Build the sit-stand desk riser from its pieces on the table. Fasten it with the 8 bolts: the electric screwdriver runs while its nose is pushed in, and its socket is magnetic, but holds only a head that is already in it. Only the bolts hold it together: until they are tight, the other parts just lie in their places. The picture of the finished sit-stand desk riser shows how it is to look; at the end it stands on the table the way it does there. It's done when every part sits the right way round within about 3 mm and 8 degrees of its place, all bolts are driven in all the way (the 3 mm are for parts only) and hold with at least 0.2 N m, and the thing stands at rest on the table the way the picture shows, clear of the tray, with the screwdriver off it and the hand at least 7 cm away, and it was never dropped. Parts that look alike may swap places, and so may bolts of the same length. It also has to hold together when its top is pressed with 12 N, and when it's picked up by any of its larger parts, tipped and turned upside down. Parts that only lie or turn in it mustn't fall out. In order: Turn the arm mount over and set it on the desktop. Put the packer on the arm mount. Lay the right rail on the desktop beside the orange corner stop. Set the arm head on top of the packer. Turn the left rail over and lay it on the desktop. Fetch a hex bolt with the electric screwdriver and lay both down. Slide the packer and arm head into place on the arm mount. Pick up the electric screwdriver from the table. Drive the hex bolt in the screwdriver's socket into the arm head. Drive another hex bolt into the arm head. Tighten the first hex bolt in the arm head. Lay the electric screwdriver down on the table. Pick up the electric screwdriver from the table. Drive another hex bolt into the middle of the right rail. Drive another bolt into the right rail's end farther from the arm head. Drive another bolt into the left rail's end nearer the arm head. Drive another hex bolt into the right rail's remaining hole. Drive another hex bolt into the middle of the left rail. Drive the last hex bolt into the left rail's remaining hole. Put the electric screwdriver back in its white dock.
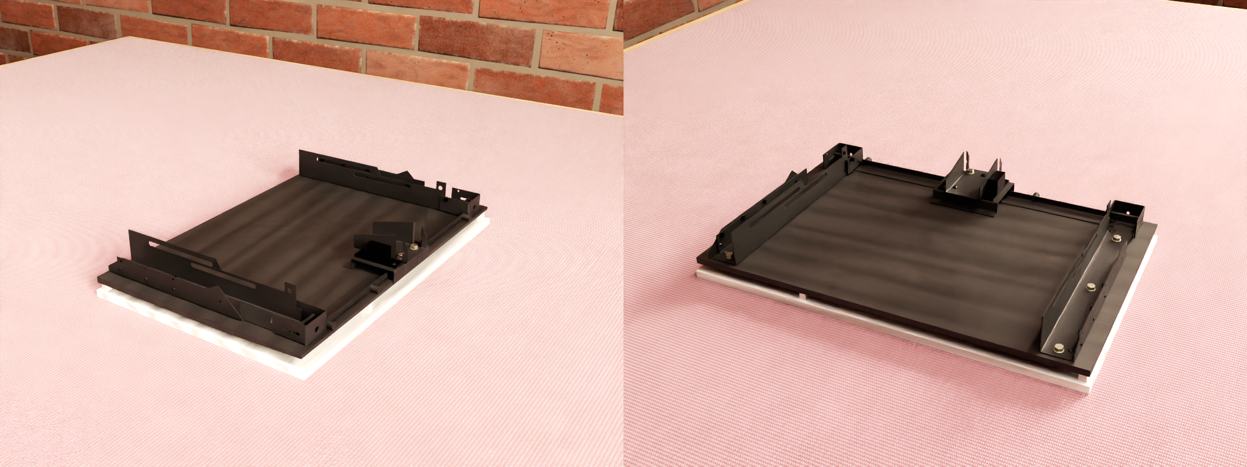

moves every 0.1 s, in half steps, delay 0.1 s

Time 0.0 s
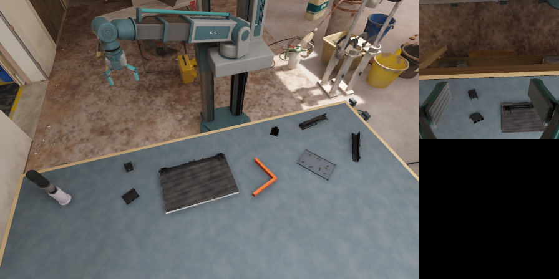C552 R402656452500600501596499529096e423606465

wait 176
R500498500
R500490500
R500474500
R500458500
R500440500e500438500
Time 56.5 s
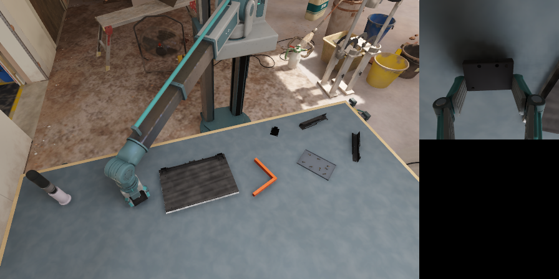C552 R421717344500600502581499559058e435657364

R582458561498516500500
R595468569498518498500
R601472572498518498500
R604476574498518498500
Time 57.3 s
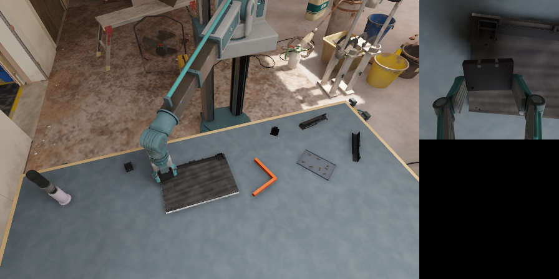C552 R450707366500600499590500544058e461646386

R602482576498518498500
R602482574497518496500
R590492566497516496500
R568512551500514498500
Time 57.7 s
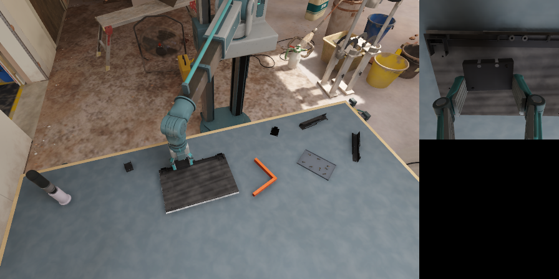C552 R467704378501600498594500535058e475643400

R543528534500510498500
R521538517
R507532507
hold
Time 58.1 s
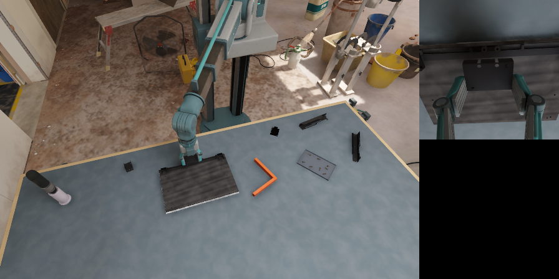C552 R474708383502600497596499529058e483645407

R500510502
hold
hold
hold
hold
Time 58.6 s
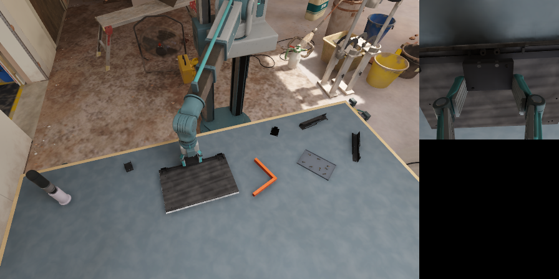C552 R474710383502600497596499529058e483647407

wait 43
R500504500
R500510502
R501522504
R503534504500498500500
R505542503
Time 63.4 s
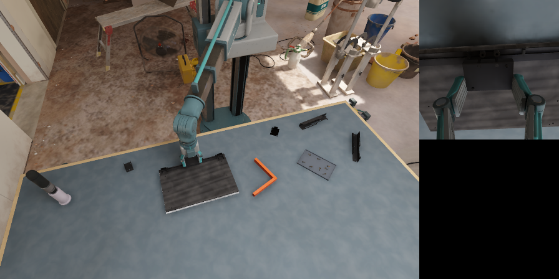C552 R474712384502600497596499529058e483649407

R505540503
R502534502
R500528502
R500520500
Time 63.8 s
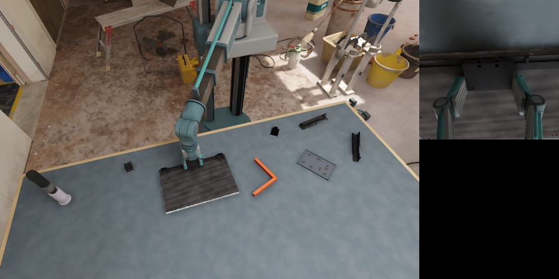C552 R474718384502600497595499530058e484654408

R500514498
R501506496
R501502494
hold
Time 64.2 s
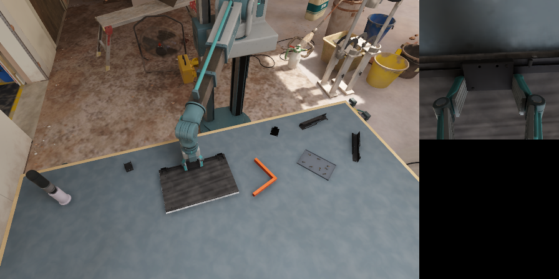C552 R474720384502600497595499530058e484656408

hold
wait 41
R499500496500500500514
hold
hold
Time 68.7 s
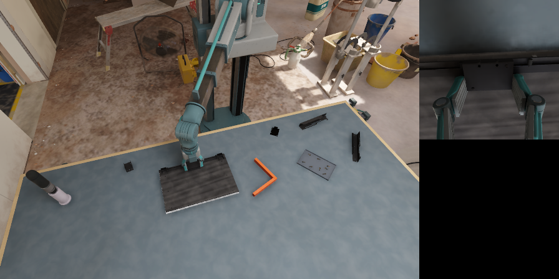C552 R475720384502600498595499530058e484656407

hold
hold
hold
hold
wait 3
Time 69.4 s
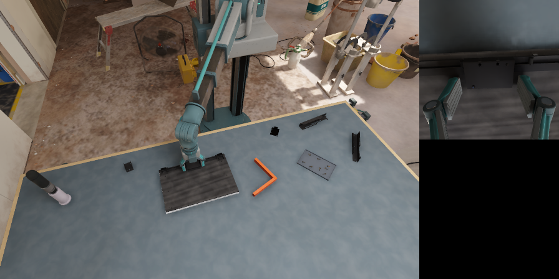C552 R474720383502600498595499530072e484656407

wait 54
R502496500
R502488502
R502476502
R502460502
R513452508500496500500
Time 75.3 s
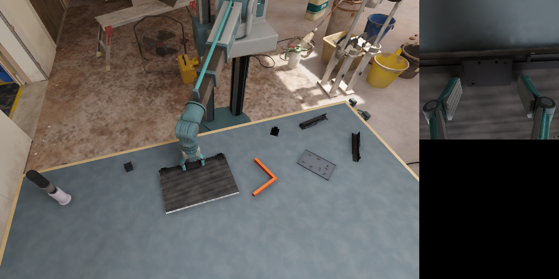C552 R475718383502600498595499530072e484655407

R536456525500490500500
R563468543500484502503
R587480558500478502500
R602488564500474502500
